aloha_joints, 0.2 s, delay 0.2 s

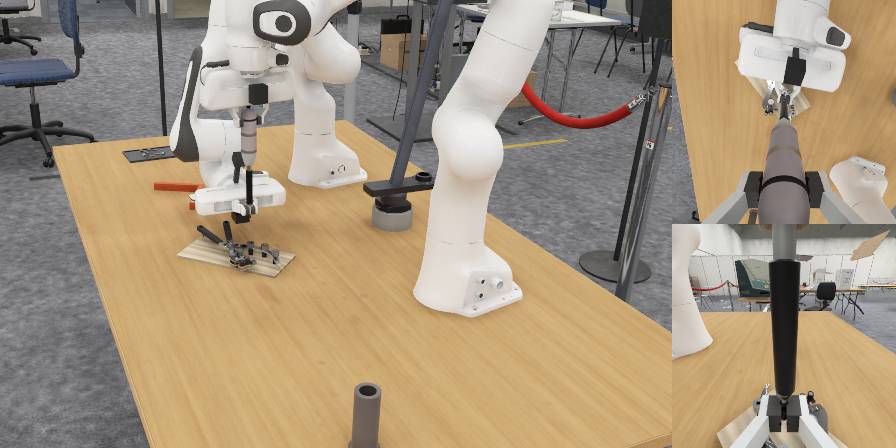R joints 30 30 3 141 122 83 7, 384 50 871, 1 100 -2, 100 -1 -1, 4. L joints 23 -18 19 140 7 57 -43, 385 59 1074, 0 0 -100, -98 -18 0, 33. Camera 856 1509 1522, -39 -83 -41, -91 41 4
[0.395, -0.310, 0.338, 2.438, 0.122, 1.000, -0.743, 0.41, 0.523, 0.522, 0.055, 2.455, 2.134, 1.447, 0.130, 0.05]

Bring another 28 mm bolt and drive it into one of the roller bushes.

[0.395, -0.300, 0.342, 2.454, 0.119, 0.974, -0.740, 0.00, 0.524, 0.520, 0.057, 2.455, 2.136, 1.449, 0.131, 0.00]
